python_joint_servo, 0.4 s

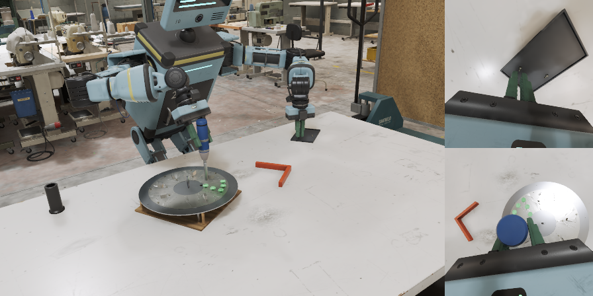R joints 128 61 -90 109 -107 74 -130, 592 -322 187, 50 0 -87, 0 -100 0, 34. L joints 113 46 -93 98 -97 82 -160, 532 243 26, 1 0 -100, 55 83 0, 7. Torso joints 347. Base. Camera 1489 -1026 645, -69 60 -39, 67 74 -6
right.servo_j([2.240, 1.069, -1.578, 1.899, -1.876, 1.299, -2.267])
right.gripper.move(0.034)
left.servo_j([1.969, 0.799, -1.617, 1.719, -1.696, 1.434, -2.792])
left.gripper.move(0.007)
torso.move(0.347)
base.move(0.000, 0.000, 0.000)

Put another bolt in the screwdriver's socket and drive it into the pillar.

right.servo_j([2.242, 1.068, -1.578, 1.899, -1.875, 1.303, -2.268])
right.gripper.move(0.000)
left.gripper.move(0.009)
